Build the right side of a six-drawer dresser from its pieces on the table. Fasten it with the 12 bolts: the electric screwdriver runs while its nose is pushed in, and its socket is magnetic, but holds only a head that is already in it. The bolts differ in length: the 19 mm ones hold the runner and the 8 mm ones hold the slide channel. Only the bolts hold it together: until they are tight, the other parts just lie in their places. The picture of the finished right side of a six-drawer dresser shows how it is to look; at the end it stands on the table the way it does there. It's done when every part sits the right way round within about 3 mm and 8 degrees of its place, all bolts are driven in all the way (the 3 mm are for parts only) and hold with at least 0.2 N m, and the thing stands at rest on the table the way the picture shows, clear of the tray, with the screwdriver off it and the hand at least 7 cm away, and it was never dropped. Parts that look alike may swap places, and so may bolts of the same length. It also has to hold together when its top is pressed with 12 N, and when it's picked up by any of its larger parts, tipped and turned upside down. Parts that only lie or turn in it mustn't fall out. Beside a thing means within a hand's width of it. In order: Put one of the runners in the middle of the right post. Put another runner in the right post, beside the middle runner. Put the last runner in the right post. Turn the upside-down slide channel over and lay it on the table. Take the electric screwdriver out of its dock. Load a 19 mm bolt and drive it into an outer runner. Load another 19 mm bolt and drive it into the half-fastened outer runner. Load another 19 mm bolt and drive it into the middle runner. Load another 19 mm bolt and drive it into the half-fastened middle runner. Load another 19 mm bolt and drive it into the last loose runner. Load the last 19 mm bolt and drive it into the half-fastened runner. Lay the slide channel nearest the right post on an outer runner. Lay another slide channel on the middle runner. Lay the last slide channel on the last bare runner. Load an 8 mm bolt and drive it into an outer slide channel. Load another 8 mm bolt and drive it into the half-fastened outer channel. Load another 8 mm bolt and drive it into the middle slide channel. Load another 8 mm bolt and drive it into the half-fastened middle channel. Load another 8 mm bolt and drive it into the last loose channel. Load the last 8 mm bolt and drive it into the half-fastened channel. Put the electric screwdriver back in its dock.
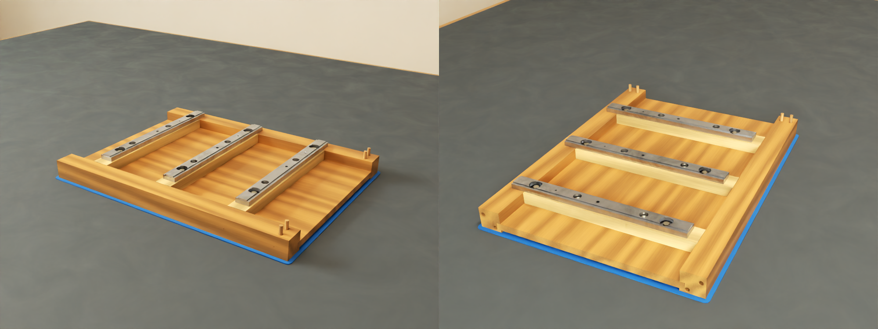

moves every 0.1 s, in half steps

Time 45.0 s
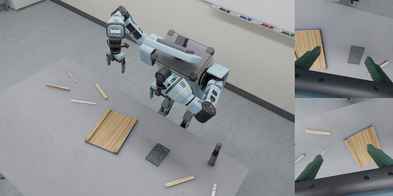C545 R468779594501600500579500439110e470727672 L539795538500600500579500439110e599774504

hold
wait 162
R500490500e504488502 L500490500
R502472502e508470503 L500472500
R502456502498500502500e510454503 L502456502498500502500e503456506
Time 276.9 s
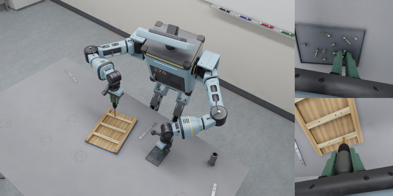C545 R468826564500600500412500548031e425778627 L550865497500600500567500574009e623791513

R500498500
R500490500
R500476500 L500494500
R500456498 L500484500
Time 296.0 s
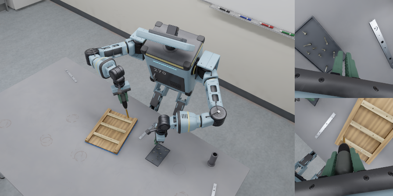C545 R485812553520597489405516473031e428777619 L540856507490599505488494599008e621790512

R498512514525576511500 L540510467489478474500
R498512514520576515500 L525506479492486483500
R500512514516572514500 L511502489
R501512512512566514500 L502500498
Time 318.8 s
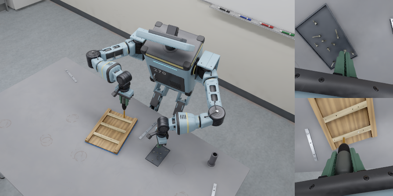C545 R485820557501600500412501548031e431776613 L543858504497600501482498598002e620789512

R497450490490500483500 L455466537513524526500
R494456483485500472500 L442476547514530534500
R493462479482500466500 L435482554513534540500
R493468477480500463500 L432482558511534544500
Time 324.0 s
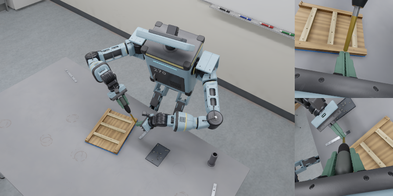C545 R488813544551582473429522433031e427788626 L507844534434566536548500588001e620804517

R504498500466448518500
R502498502464446518500
R500500502464444518500
R500500500466444518500
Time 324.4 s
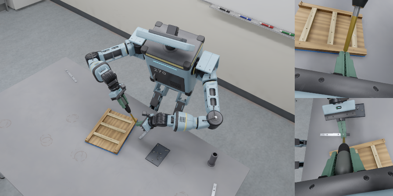C545 R488813545551582473463492408031e428789626 L507844534434566536548500588002e620804517

R500500498466444518500
R500500498468448516500
R500500498479466509500
R502500500492488503500
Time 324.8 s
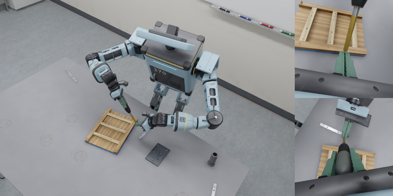C545 R488813544551582473494472404031e428790625 L507844534434566536548500588002e620804517

hold
hold
hold
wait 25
L500500502500500500515
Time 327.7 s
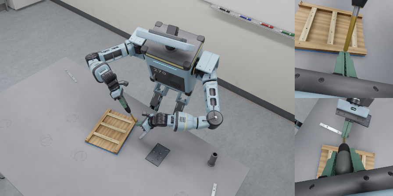C545 R488813544551582473494472404031e428790625 L507844534434566536548500588002e620804517

L500500502500500500509
hold
hold
R498496500
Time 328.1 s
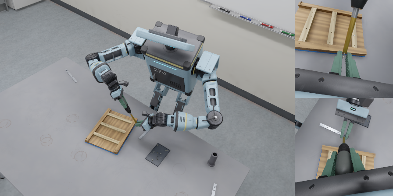C545 R488813544551582473494472404031e428791625 L507844535434566536548500588011e620804517

R496494501 L502502498
R494490503 L504506497
R489484505502502500500 L507510493498500500500
R487480504506508501500 L512512485496502498500
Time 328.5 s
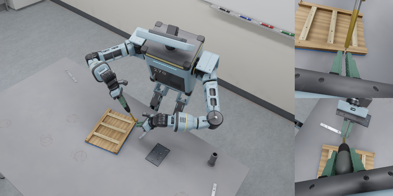C545 R487811545551582473494473404031e428790626 L508845534434566536548500588011e621805517

R486482500516522500500 L524516469489506491500
R484490496526538499500 L537518448480510481500
R485498490534552500500e502472480 L549522427473514474500
R485502488540562501500 L557524416469516470503
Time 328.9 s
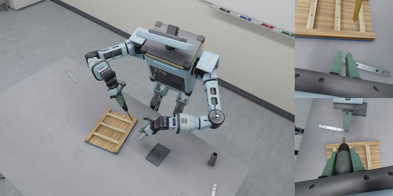C545 R484809544544587477468491406031e428785623 L515849523446578530555506584011e622800515

R487504488540568503500 L561522411468518468500
R487506488538572505500 L562520409468520466496
R488506486534572506500 L562518409470522464500
R488508484532574506500 L562518409472522462500
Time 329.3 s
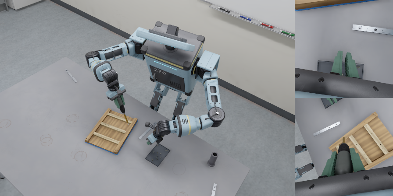C545 R481810541530594484424513437031e430780616 L529854503471594516568509572009e619793513

R488510484529576508500 L557518412474522465500e471468490
R488510486527576509500 L552516420478520467500
R488512486525576511500 L540510440483514474500
R490510485523576513500 L527506461490510483500
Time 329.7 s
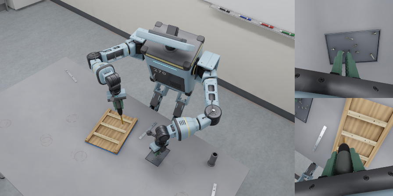C545 R478813538515599492401515492031e434777608 L540857486496600502579502561009e613787511

R492512487518572514500 L512502481495506491500
R491512489514566516500e519484474
R493510491509552511500 L500500500
R495504493505534507500
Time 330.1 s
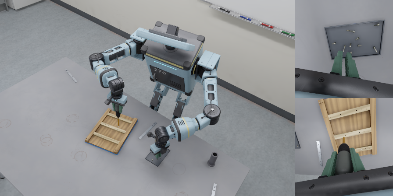C545 R476816535502600499409503541031e438774602 L542857483500600500581500559009e612786511

R498504498501516504500
R500498500500506502500
hold
hold
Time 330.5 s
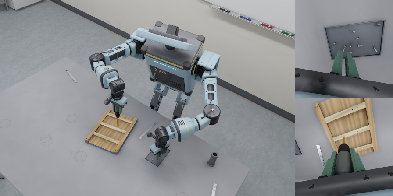C545 R476817535500600500412500548031e439774602 L542857483500600500581500559009e612787511

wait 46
R500500500
R500508500
R500518502
R500518502
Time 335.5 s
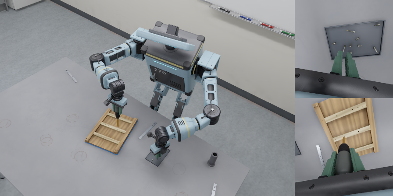C545 R476819535501600500412500548031e439775602 L542857483500600500581500559009e612787511

R500512502
R500506500
R500502500
R500500500
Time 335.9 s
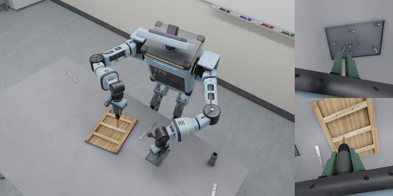C545 R476821535501600500412500548031e439776602 L542857483500600500581500559009e612787511

R500500500
R500500500
R500500500
R500502500
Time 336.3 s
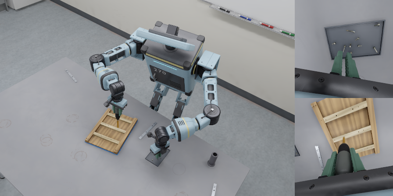C545 R476821535501600500412500548031e439777602 L542857483500600500581500559009e612787511

hold
R500502500
R500502500
hold
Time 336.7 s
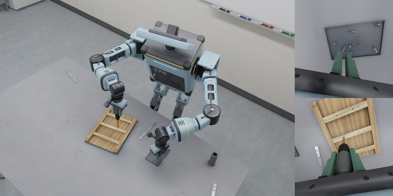C545 R476822535501600500412500548031e439777602 L542857483500600500581500559009e612787511

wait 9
R500500500 L500502500
L500506500
R500502502 L500510500
R500502502 L500510500
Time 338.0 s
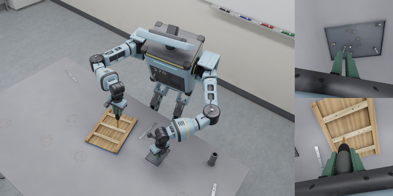C545 R476823535501600500412500548031e439777602 L542859483500600500581500559009e612787512

R500502500 L500510500
R500502500 L498512498
L498512498
R500502500 L500510500
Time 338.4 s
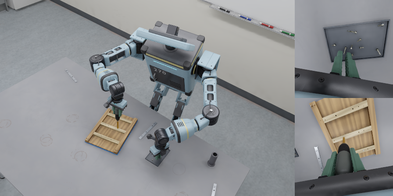C545 R475823535501600500412500548031e439778602 L541861483500600500581500559009e611789512

L500510500
R500502500 L500512500
L500510500
L500506500
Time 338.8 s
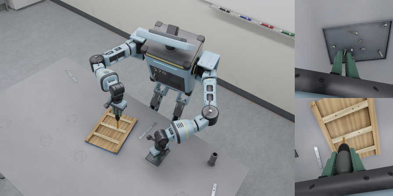C545 R475824535501600500412500548031e439778602 L542863483500600500581500559009e610790512

R500500500 L500504500
R502502502
L500502500
R500500500
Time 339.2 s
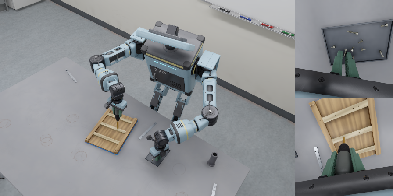C545 R476824535500600500412500548031e439778603 L541864483500600500581500559009e610790512

R500502500 L500502500
R500508500 L500502500
R500512500 L500504500
R500512500 L500506500
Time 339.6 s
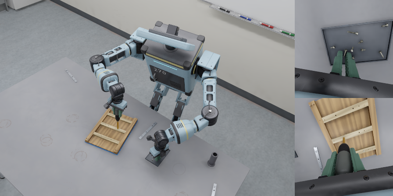C545 R476825535500600500412500548031e439779603 L542865483500600500581500559009e610790512

L500506500
L500504500
hold
R500508500
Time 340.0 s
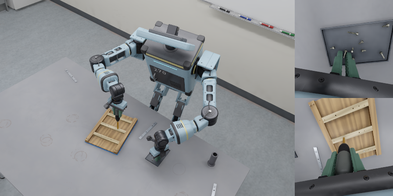C545 R476825535500600500412500548031e439779602 L542865483500600500581500559009e610791512

hold
R500510500
hold
hold
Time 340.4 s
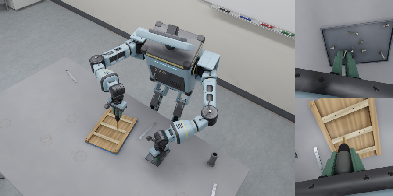C545 R476826535500600500412500548031e439779602 L542865483500600500581500559009e610791512

hold
hold
hold
hold
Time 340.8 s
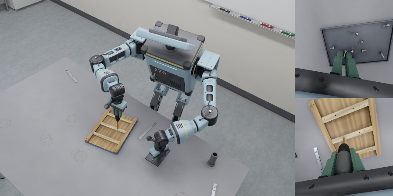C545 R476826535500600500412500548031e439779602 L542865483500600500581500559009e610791512

hold
R500508500
hold
hold
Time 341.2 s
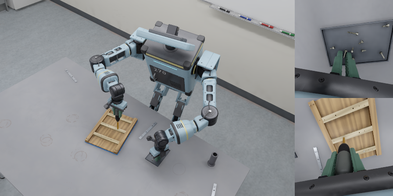C545 R476826535500600500412500548031e439779602 L542865483500600500581500559009e610791512

R500510500
hold
hold
hold
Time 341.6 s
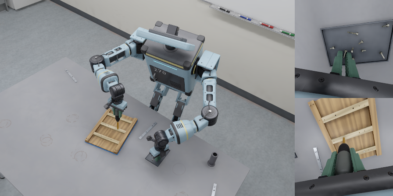C545 R476826535500600500412500548031e439779603 L542865483500600500581500559009e610791512

hold
hold
hold
R500508500
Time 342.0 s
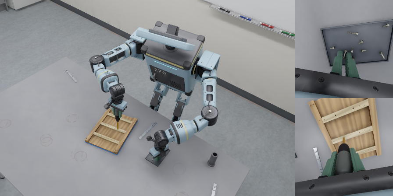C545 R476826535500600500412500548031e439779603 L542865483500600500581500559009e610791512

hold
R500510500
hold
hold
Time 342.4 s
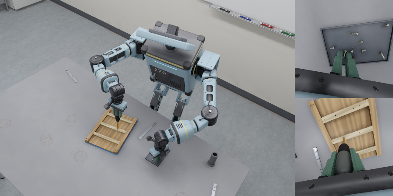C545 R476826535500600500412500548031e439779603 L542865483500600500581500559009e610791512

hold
hold
hold
hold
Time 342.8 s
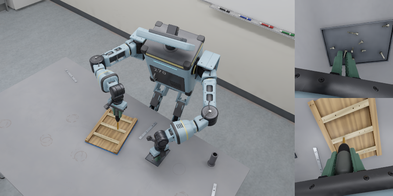C545 R476826535500600500412500548031e439779603 L542865483500600500581500559009e610791512

R500510500
hold
hold
hold
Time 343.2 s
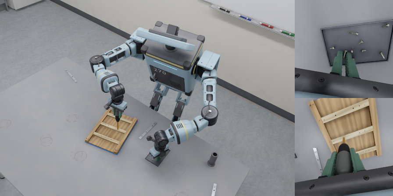C545 R476827535500600500412500548031e439779603 L542865483500600500581500559009e610791512

hold
hold
hold
hold
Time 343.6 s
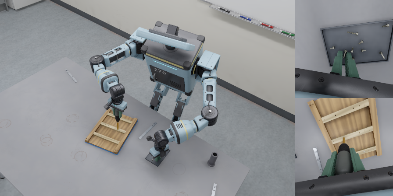C545 R476827535500600500412500548031e439779603 L542865483500600500581500559009e610791512

R500508500
R500510500
hold
hold
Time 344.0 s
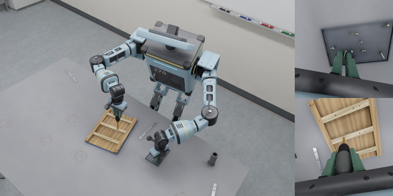C545 R476827535500600500412500548031e439779603 L542865483500600500581500559009e610791512

hold
hold
R500510500
hold
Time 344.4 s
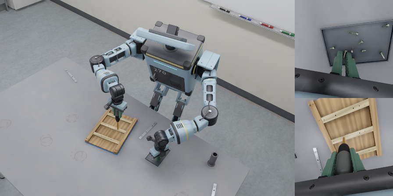C545 R476827535500600500412500548031e439779603 L542865483500600500581500559009e610791512

hold
hold
hold
R500506500
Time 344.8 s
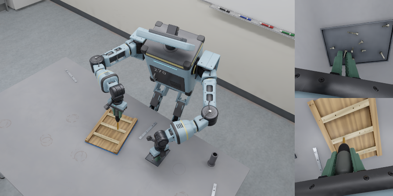C545 R476827535500600500412500548031e439779603 L542865483500600500581500559009e610791512

R500500500
R500500500
hold
R500504500
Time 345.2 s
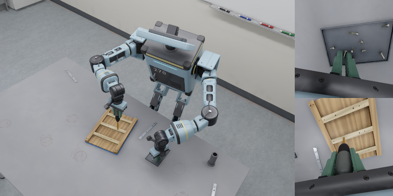C545 R476826535500600500412500548031e439779603 L542865483500600500581500559009e610791512

hold
hold
hold
hold
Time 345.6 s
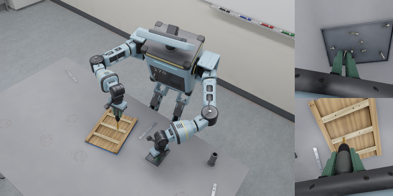C545 R476826535500600500412500548031e439779603 L542865483500600500581500559009e610791512

hold
hold
hold
hold
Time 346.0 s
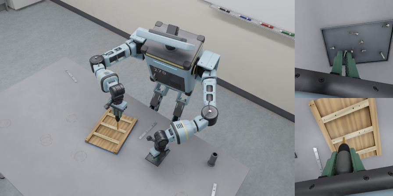C545 R476826535500600500412500548031e439779603 L542865483500600500581500559009e610791512

hold
hold
hold
hold
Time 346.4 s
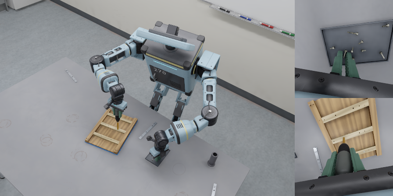C545 R476826535500600500412500548031e439779603 L542865483500600500581500559009e610791512

hold
hold
hold
hold
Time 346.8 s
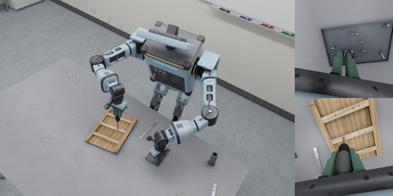C545 R476826535500600500412500548031e439779603 L542865483500600500581500559009e610791512

hold
hold
hold
hold
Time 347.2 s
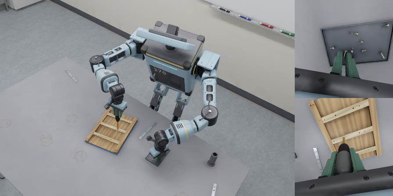C545 R476826535500600500412500548031e439779603 L542865483500600500581500559009e610791512

hold
hold
hold
hold
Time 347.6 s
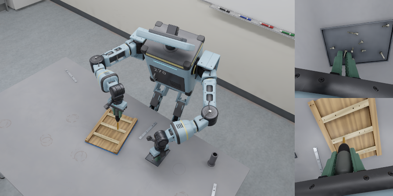C545 R476826535500600500412500548031e439779603 L542865483500600500581500559009e610791512

hold
hold
hold
hold
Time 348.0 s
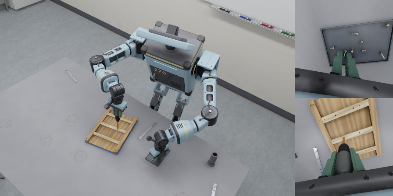C545 R476826535500600500412500548031e439779603 L542865483500600500581500559009e610791512

hold
hold
hold
hold
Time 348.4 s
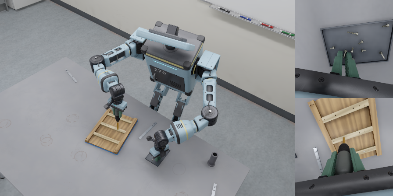C545 R476826535500600500412500548031e439779603 L542865483500600500581500559009e610791512

hold
hold
hold
hold
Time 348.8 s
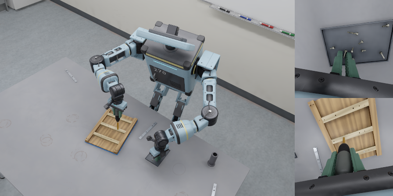C545 R476826535500600500412500548031e439779603 L542865483500600500581500559009e610791512

hold
hold
hold
hold
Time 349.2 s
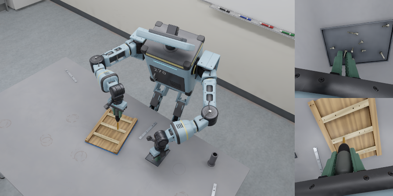C545 R476826535500600500412500548031e439779603 L542865483500600500581500559009e610791512

hold
hold
hold
hold
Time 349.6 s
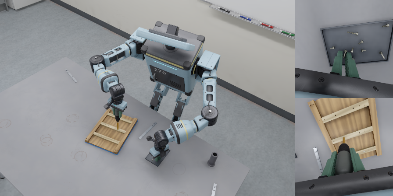C545 R476826535500600500412500548031e439779603 L542865483500600500581500559009e610791512

hold
hold
L500502500500500500491
hold
